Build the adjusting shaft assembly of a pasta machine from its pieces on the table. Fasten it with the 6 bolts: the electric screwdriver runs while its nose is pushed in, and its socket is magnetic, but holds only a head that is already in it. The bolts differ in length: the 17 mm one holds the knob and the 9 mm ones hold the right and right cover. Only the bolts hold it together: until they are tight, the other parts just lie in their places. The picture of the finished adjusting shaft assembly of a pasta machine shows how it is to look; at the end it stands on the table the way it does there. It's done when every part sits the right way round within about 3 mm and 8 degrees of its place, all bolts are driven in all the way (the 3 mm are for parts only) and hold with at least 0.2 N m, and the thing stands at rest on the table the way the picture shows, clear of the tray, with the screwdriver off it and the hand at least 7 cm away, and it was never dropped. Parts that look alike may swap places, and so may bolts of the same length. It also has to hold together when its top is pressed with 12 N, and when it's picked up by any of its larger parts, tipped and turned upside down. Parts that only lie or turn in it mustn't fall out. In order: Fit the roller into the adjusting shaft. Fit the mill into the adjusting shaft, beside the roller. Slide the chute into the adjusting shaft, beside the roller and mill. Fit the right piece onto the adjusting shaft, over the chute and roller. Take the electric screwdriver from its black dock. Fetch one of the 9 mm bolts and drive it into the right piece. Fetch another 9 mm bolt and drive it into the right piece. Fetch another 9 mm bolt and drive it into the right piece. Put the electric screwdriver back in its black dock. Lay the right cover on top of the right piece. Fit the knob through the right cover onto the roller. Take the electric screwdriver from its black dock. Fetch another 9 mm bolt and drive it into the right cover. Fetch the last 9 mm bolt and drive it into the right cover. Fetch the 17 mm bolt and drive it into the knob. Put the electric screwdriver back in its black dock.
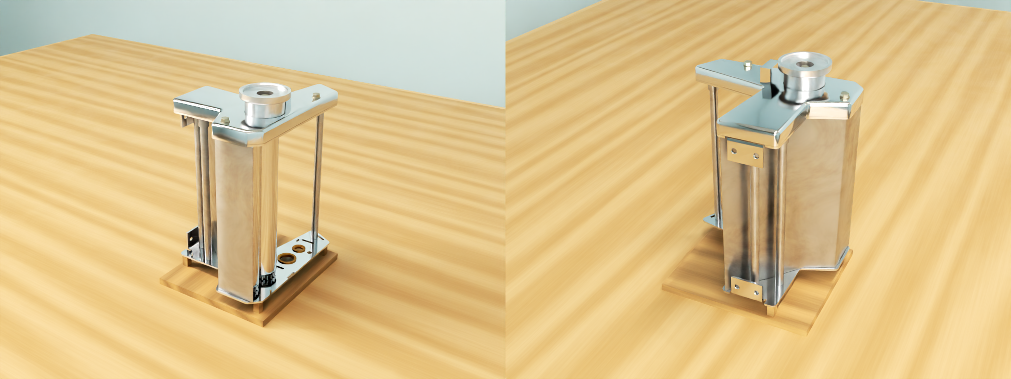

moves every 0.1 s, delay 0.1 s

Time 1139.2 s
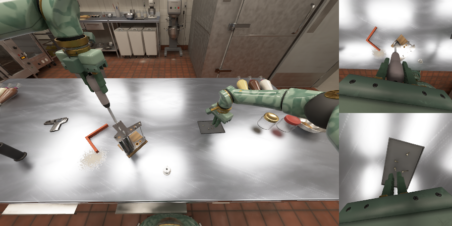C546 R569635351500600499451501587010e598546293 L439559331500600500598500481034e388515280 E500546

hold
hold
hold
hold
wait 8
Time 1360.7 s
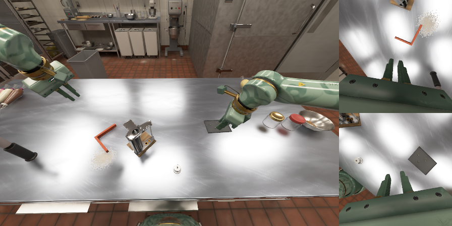C546 R554597322483597518554494584026e623532272 L405572338500595531445525421013e370525259 E500546

R463523476497491495500 L490498513508497499500
R462524477497491495500 L490497512509497499500
R462524476497491495500 L491497510508497499500
R462524475497491495505e461508529 L494498509506498499500
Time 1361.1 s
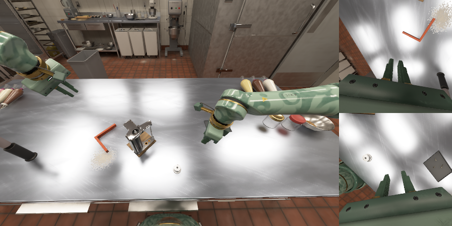C546 R536608311490599511542494591032e611534284 L401571345500590543449537422013e368527257 E500546

R463523474496491496500 L494498508505498499500
R463522474496491496503 L494498506504499499500
R464521476496491496500 L496499503
R465520478496492496500 L499499501501500500500
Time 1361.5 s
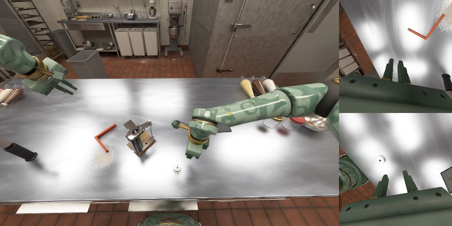C546 R520618300496600504529497596040e594539296 L398571348500587549451543424013e368529256 E500546

R472517481497493497500
R480513485498495498500
R490506491
R497501497500499500505
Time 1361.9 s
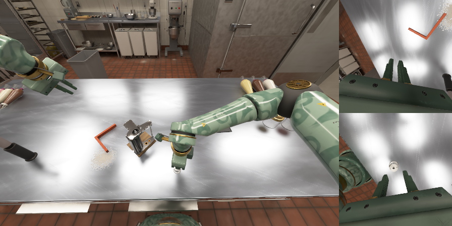C546 R509625293500600500520500598040e578545301 L398571348500587549451543424013e368529256 E500546

hold
R500500500500500501497
L500500499
hold
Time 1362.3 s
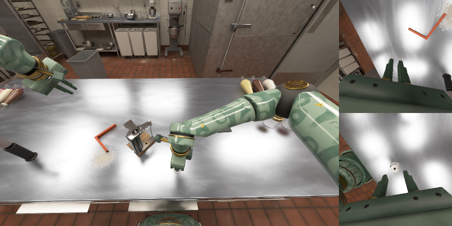C546 R509625293499600500520500598042e577545301 L398570348500587549451543424013e368529256 E500546

hold
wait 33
R500502499
R500512499
R500522499
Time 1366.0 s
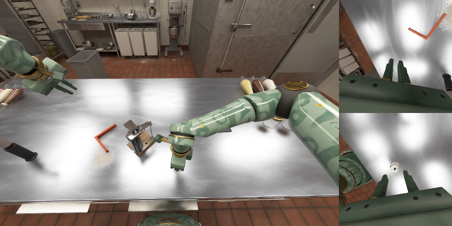C546 R509626293499600500520500598042e577545301 L398571348500587549451543424013e368529256 E500546

R500526499499499500500
R500525499
R501521499
R501516499501500500500
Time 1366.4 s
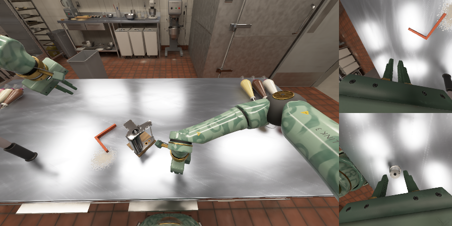C546 R509637293500600499519501598042e576552301 L398571348500587549451543424013e368529256 E500546

R501513499
R501511499
hold
R500501499
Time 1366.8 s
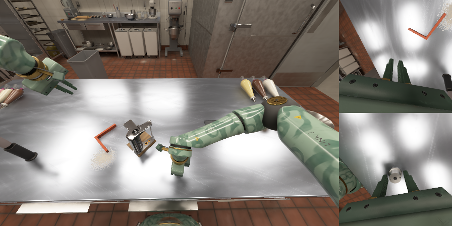C546 R510643292500600499519501598042e575556300 L398571348500587549451543424013e368529256 E500546

R500499499500500500460
R500500500500500500460
R500500500500500500462
hold
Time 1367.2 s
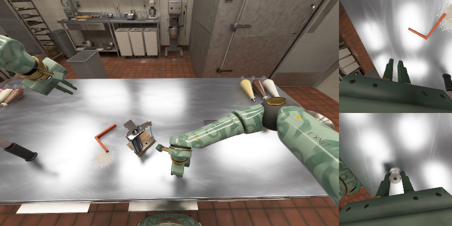C546 R509643292500600499519501598029e575556300 L398571348500587549451543424013e368529256 E500546

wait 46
R500496500 L504499499501498498503
R500490500 L510499499501496494500
R500484499 L517498498501493490505
R500480499 L523498497502491486500
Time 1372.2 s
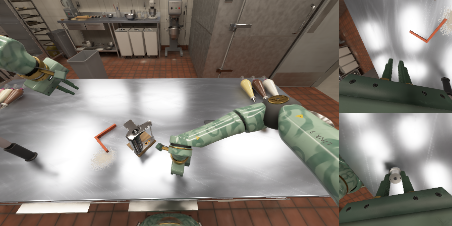C546 R509640292500600499519501598029e575555300 L401570348503587550457546422021e368529256 E500546

R500476499 L526497496502490484505
R499472499 L527498496501489484500
R499470501499500501500 L527497497500489483505
R501471503498500503500 L526497497500490483500
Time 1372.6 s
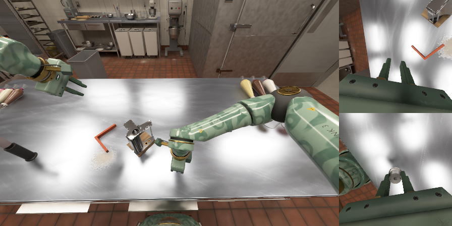C546 R509629292499600499519501598029e576549301 L412570347514584553481554418031e367530256 E500546

R502472505498499505500 L526497497500490483505
R503473506498499507500 L526498496499490483500
R504475507497499508500 L527497496498490483505
R505480509496499509500 L527496496498491483500
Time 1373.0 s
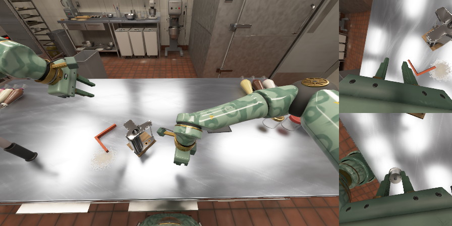C546 R510619294493600497518504598029e583543300 L422569346525580554505555417036e367532256 E500546

R505484510496498510500 L527497496498491483505
R505486510496498511500 L526498497497491483500
R505486510496499511500 L526498496496491483504e501500503
R506485511496499511500 L526496496496492483500
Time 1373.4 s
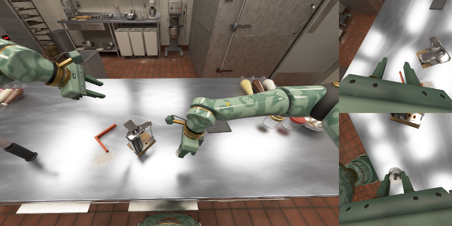C546 R512611298479597491514512598029e594542296 L433567344536575556529547417046e368533258 E500546

R506484511496499511500 L525496496496492483500
R505485511497499511500 L526497496495492483500
R505485511497499511500 L526497496495492483500
R505485511497498511500 L526497496495492483500
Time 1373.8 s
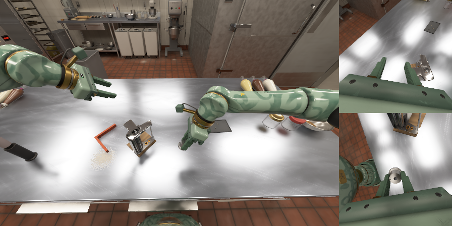C546 R514604304462591485510520598029e603543290 L445566343548568556552529420050e369534259 E500546

R505485511496498511500 L526497496494493483500
R505485511496499511500 L526497496493494483500
R505484511497499511500 L526498496493494482500
R505484511497499512500 L526497496493494483500
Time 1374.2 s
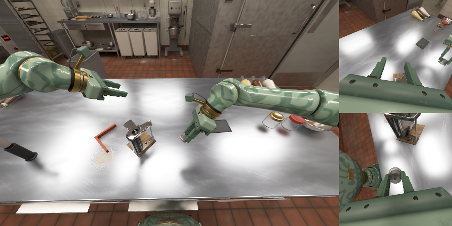C546 R517598308448583480504526596029e609545286 L456565341558560555565507424050e370536262 E500546

R506484510497499511500 L525496495492494483500e504503508
R507484510497499511500 L526496495492495483500
R507484510497499511500 L526497495491495483500
R506483510496499511500 L525497495491495483500
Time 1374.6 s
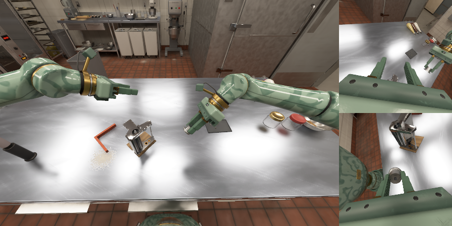C546 R519590313435572476498530595029e613547282 L467563339567551554570481431050e372537266 E500546

R506483511496499511500 L525497495491496483500
R505483511497499512500 L525497495490496484500
R505484511497499512500 L525496496490497484500
R506484511497499511500 L525496495490497484500
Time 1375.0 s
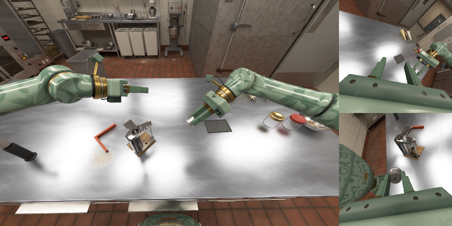C546 R522583317425559471491534594029e614549281 L478562338575542551566455440050e375542270 E500546

R506483510497499511500 L524496495489497484500
R505483510497500511500e499501500 L525497495489498484500
R506484511497500511500 L525497496489499484500
R506484511498499511500 L525496496488499484500
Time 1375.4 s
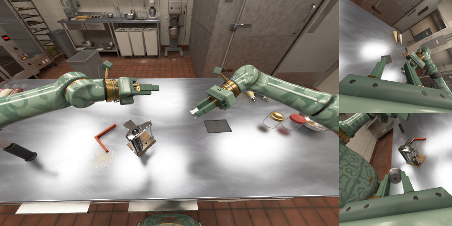C546 R524576322417545468484536592029e614551281 L488561336582532548555432452050e379548275 E500546

R506484511498499511500 L524496496488499484500
R506482511497500511500 L524496495488499484500e514521509
R506482511497500512500 L524496495488500485500
R506483511497500512500 L524497495488501485500
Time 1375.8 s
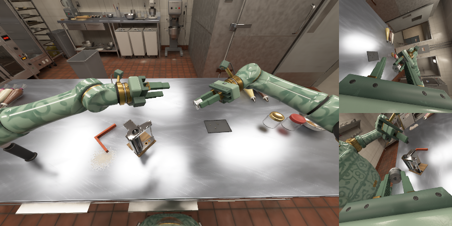C546 R527569327411530466478536591029e612553282 L498559334587521544538414467050e385557279 E500546

R506483511497500511500 L524497496488501485500
R506482511497500511500 L524497496487501486500
R506483510498500511500 L525496495487502486500
R506485509498500510500 L525496495487503486500
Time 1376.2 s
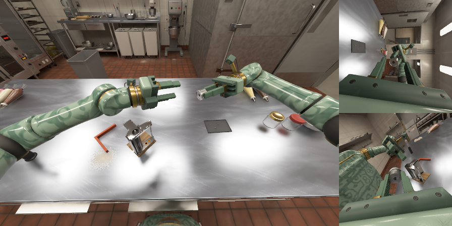C546 R530562332407513465472535589029e609554284 L509558333591510540518403484050e393567282 E500546

R505488507498500508500 L523496495488503487500
R504489507498500507500 L519497495490502489500e517515503
R503492505499500506500 L512498496493501493500
R501496502 L505499498497501497500
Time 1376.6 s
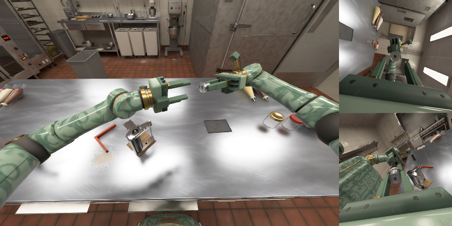C546 R532557335406501465467534588029e607556285 L518557331594501535501400500050e401575284 E500546

hold
R500499499
hold
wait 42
L504499501
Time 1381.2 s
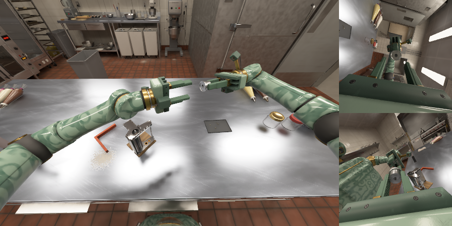C546 R532557336406500465467534588029e606556286 L518557331594500535499400501050e402576284 E500546

L512499504500500499500
L518498506
L519499507
L517499506499500500500
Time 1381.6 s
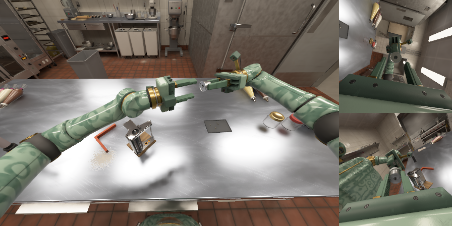C546 R532557336406500465467534588029e606556286 L524556333594499534499400501050e407577286 E500546

L514500505
L513499505500500500500
L513499504
L510500503
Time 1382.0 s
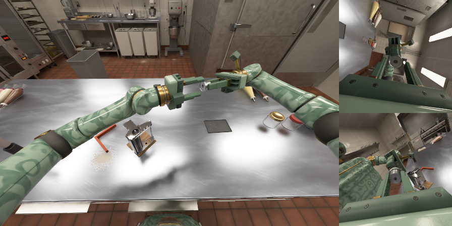C546 R532557336406500465467534588029e606556286 L530556336594499534499400502050e414578289 E500546

L505500501
L501499500
hold
L500499499500500500460
L500499499500500500460
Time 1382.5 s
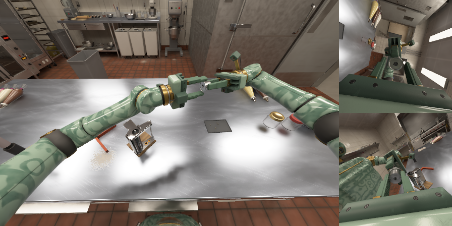C546 R532557336406500465467534588029e606556286 L532556336594499534499400502050e417578290 E500546

L500500499500500500461
hold
hold
hold
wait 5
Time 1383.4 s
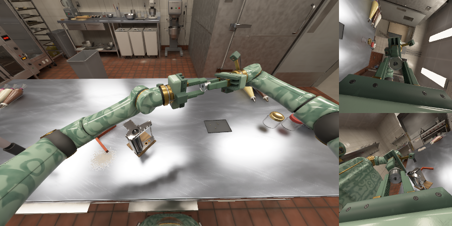C546 R532557336406500465467534588029e606556286 L532556336594499534498400502038e417578290 E500546

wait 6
R500499499500500500514
R500499499500500500513
hold
hold
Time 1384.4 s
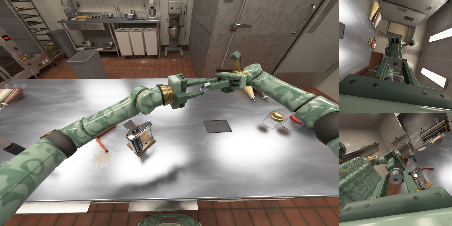C546 R532556336406500465467534588042e606556286 L532557336594500534499400502038e417578290 E500546

R505500502
R515499505
R525500509
R532500511
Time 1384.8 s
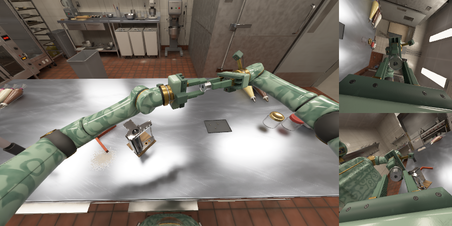C546 R537556337406500465467534588042e606556286 L532556336594500534499400502038e417578290 E500546

R533502512500502497500
R533504510499506493500
R530506507498510489500
R526505505499512488500
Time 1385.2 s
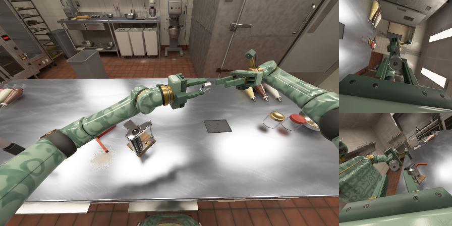C546 R551558342405506470475537589042e607553286 L532556336594500534499400502038e417578290 E500546

R522505504499513487500 L498500499498500501500
R521506504498513487500 L493502498494500502500
R521506504498514487500e521488480 L488504496489500504500
R522505504499514488500 L484506495485499506500
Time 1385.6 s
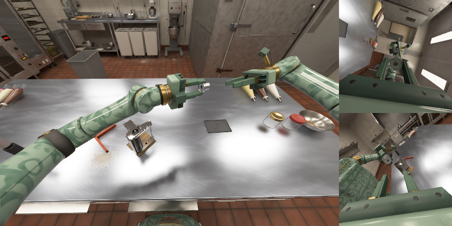C546 R560561344403523488499542591042e616549279 L530557336594504534501400508038e416578290 E500546

R523503504499514488500 L482506495483498507500
R523505504499515488500 L482507495482498508500e485486502
R522505505499515489500 L482507495483498508500
R522504504499515490500 L482507495483497507500
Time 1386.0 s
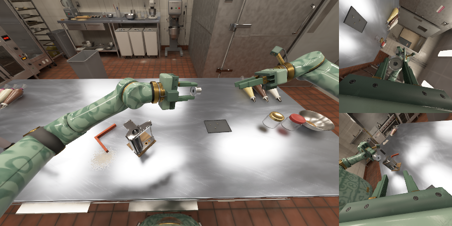C546 R570563346409540508526541587042e624545270 L523561334592522534511406533038e410574290 E500546

R523504504499515489500 L481507496483496507500
R524505503499515489500 L482507495483495508500
R524505503499515490500 L482506495483494508500
R524505503500516491500 L481506495483494508500
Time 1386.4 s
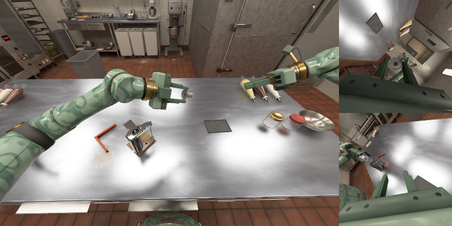C546 R580566348420553526550537578042e629543262 L515564332586540532517419556038e405568290 E500546

R524504504500516491500 L480506495484494508500e490482501
R524504504500516490500 L481507495485493508500
R522504503500514491500 L480507495485492508500
R518503502500512493500 L480507494485492508500
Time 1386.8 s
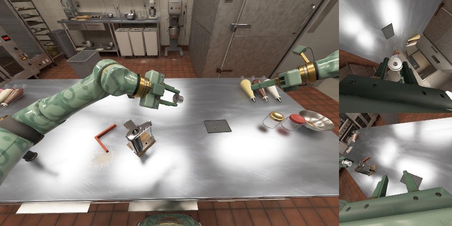C546 R590568350436563543571529564042e633541255 L507567331577557529519436575038e401562290 E500546

R512501502500508496500 L480507494485491509500
L480507494485491509500
L480506494486490509500
R500499499 L480506495487490509500
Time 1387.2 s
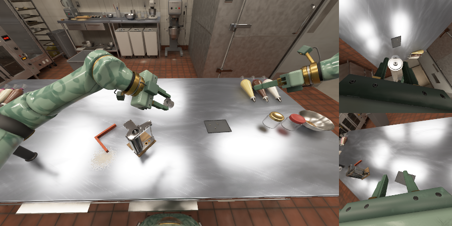C546 R594569351443566549578525557042e634540252 L498571328566572524515457589038e398556291 E500546

L480505495487489509500
L480505496487489509500
L480506495488489509500
L480506494489488510500
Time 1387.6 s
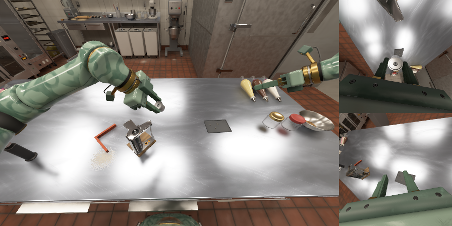C546 R594568351443566549578525557042e634540252 L489573326552583519504475597038e397551291 E500546

L479505495490488510500
L479505495490488510500
L480505495490487510500
L479505494490486511500
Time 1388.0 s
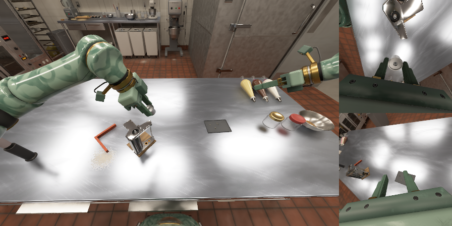C546 R594568351443566549578525557042e634540252 L480576324536592513489490599038e396546291 E500546

L479505494491487511500
L479505494492487511500
L479505494493486512500
L479504494493486512500
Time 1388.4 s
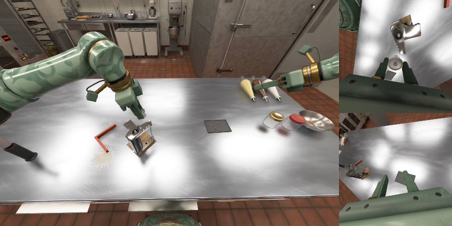C546 R594568351443566549578525557042e634540252 L471578322519598507470499595038e396541291 E500546

L480507495494487511500
L481513495495488511500
L485521496497491508500
L494527497499495504500
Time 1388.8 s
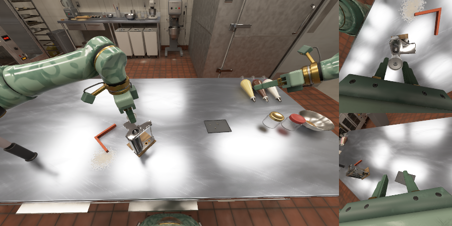C546 R594568351443566549578525557042e634540252 L463583320502600501453500588038e396538292 E500546

L499523498
L501511499500500500500
hold
hold
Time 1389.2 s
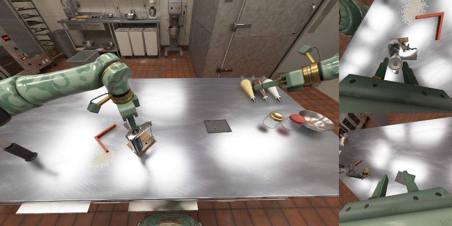C546 R594568351443566549578525557042e634540252 L462590319500600500450500587038e396542291 E500546

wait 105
L500501499
L500504499499500500500
L500506499
L500507499
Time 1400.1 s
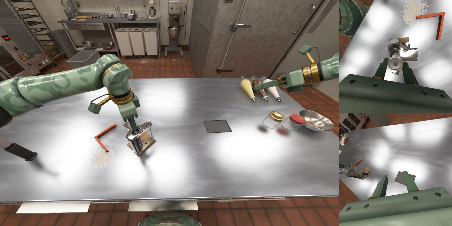C546 R594568351443566549578525557042e634540252 L462591319500600500450500587038e396543291 E500546

L500508499
L500509499
L500508500
L500506500
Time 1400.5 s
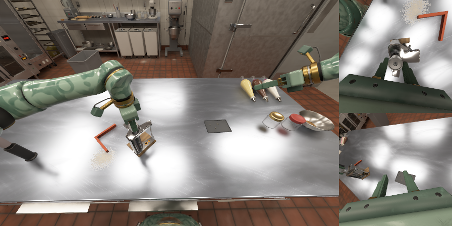C546 R594568351443566549578525557042e634540252 L462595319500600499450501587038e396545291 E500546

L500504499
L500503499
L500503499
hold
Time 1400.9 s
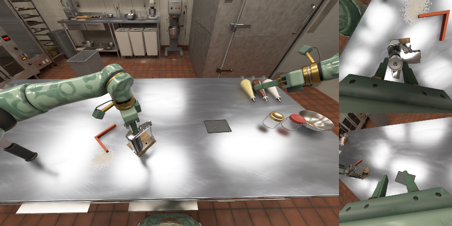C546 R594568351443566549578525557042e634540252 L462597319500600499451500587038e396546291 E500546

hold
L500500501
hold
L499499499
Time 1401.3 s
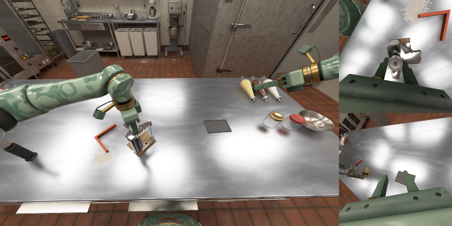C546 R594568351443566549578525557042e634540252 L462598319500600499451501587038e396547291 E500546

L498499499
L499500499
L500501499
hold
